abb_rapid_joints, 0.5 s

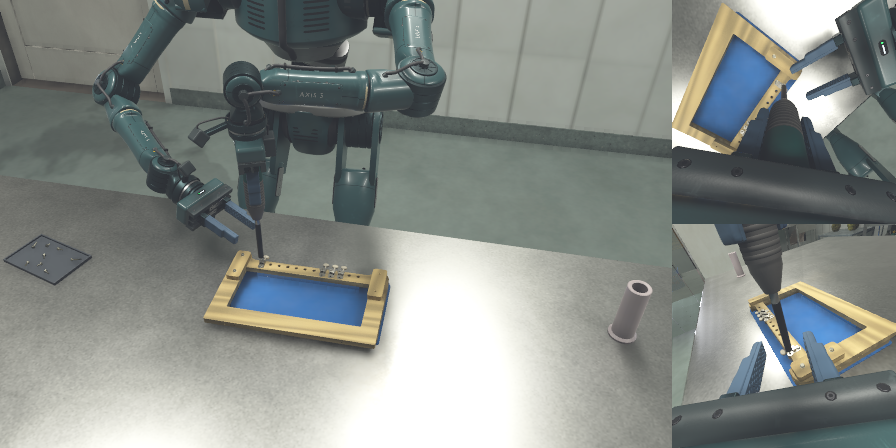R joints 27 37 -59 93 -64 23 -79, 459 -8 81, 34 90 -26, 94 -35 1, 44. L joints 77 17 -78 87 77 -98 2, 475 32 188, -1 1 -100, -91 -41 0, 36. Torso joints 411. Base. Camera 1361 393 832, -77 -18 -61, -23 97 0
T_ROB_R: MoveAbsJ [27.3,36.7,-58.6,93.5,-63.8,22.8,-78.8], vmax, fine, tool0;
T_ROB_R: g_MoveTo 44.5;
T_ROB_L: MoveAbsJ [76.7,16.7,-77.6,86.8,76.7,-97.8,1.9], vmax, fine, tool0;
T_ROB_L: g_MoveTo 35.6;
Set_torso [411.5];
Set_base [0.0,0.0,0.0];

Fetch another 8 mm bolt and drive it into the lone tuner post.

T_ROB_L: MoveAbsJ [76.4,16.7,-77.8,86.7,76.5,-97.6,1.7], vmax, fine, tool0;
T_ROB_L: g_MoveTo 0.7;
Set_base [0.0,0.1,0.0];
